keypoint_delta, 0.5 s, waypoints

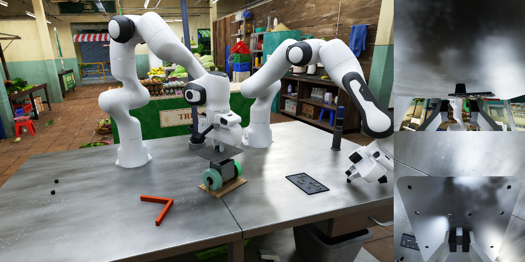R 67 361 893, -1 100 1, -65 -1 76, 7. L 597 506 902, -62 77 18, -26 1 -96, 27. Camera 541, -1 31 95, 100 5 0

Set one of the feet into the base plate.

R515541527496500507505500496 L500499500
